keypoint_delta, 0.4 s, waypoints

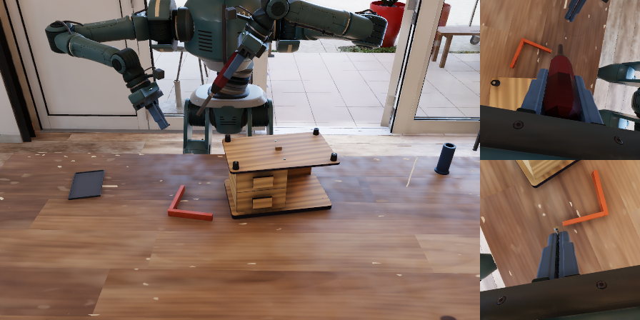R -228 536 1067, 47 86 -22, -22 -13 -97, 2. L -30 367 1054, -56 83 0, 0 0 100, 31. Base. Camera 753, 0 53 85, 100 0 0

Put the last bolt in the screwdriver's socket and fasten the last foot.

R520517462557457537574453547 L484515500498498471497498532 B500500500
